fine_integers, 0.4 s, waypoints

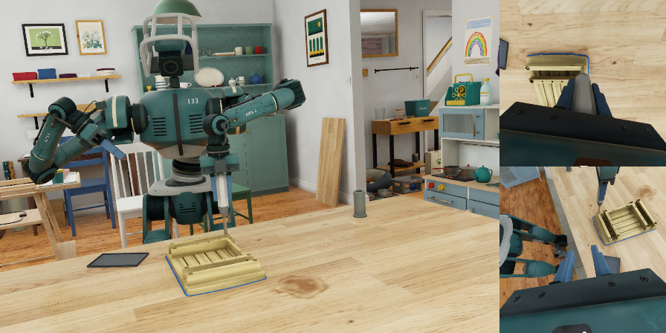R 374 -172 294, 1 70 -71, 99 8 8, 32. L 468 120 156, 1 0 -100, 0 100 0, 30. Base. Camera 1742 61 447, -98 11 -16, 13 99 -8
37440,-17159,29357,-16778,-18735,-7764,3172,46755,12007,15631,-1,31361,16,3011,0,0,0

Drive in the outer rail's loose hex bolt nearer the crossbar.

37497,-17151,29300,-16780,-18731,-7754,3172,46714,12074,14936,90,31363,-10,91,-7,12,3
